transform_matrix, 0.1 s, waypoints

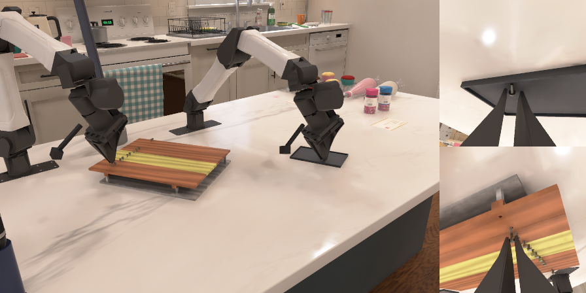R 278 -113 822, -13 47 -87, -96 -26 0, 6. L 562 401 777, 20 52 -83, -96 27 -6, 13. Camera 1176 -420 1209, -75 55 -37, 60 80 -3
right matrix: 0.228 -0.965 -0.130 0.278 -0.840 -0.262 0.475 -0.113 -0.492 0.001 -0.870 0.822; gripper: 0.006
left matrix: -0.196 -0.961 0.195 0.562 -0.811 0.271 0.518 0.401 -0.551 -0.057 -0.833 0.777; gripper: 0.013

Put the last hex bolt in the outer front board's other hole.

right matrix: 0.235 -0.964 -0.123 0.277 -0.844 -0.265 0.466 -0.113 -0.482 -0.006 -0.876 0.824; gripper: 0.000
left matrix: -0.202 -0.960 0.193 0.562 -0.811 0.275 0.517 0.401 -0.549 -0.052 -0.834 0.777
